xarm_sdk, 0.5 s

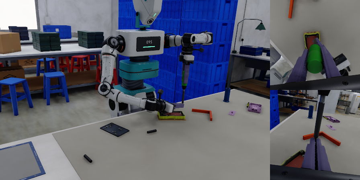R 435 61 855, 0 98 -19, 100 0 0, 2. L 435 70 1020, 0 0 -100, 88 -47 0, 32. Base. Camera 1413 -984 1401, -78 54 -31, 56 83 3
right.set_servo_cartesian([435.0, 61.1, 855.4, -179.2, -78.8, 89.3])
right.set_gripper_position(15)
left.set_servo_cartesian([434.7, 69.6, 1020.2, -179.8, 0.0, 61.9])
left.set_gripper_position(213)
base.move(0.0, 0.0, 0.0)

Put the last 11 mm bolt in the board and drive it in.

right.set_servo_cartesian([435.0, 61.1, 856.9, -179.3, -79.2, 89.3])
right.set_gripper_position(22)
left.set_servo_cartesian([434.6, 69.6, 1019.0, -179.8, 0.0, 62.0])
left.set_gripper_position(1)
base.move(-0.1, 0.0, 0.0)
